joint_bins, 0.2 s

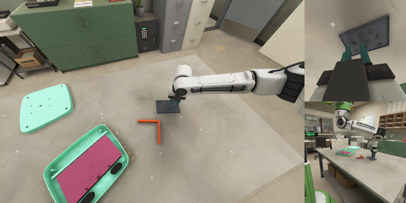R joints 58 78 -115 109 69 -71 -95, 800 -81 801, 0 0 -100, 46 89 0, 30. Torso joints 440. Base. Head -20 56. Camera 509 171 1349, 52 -19 -83, -34 -94 0

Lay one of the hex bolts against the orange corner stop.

128 128 128 128 128 128 128 81 128 128 128 128 128 128
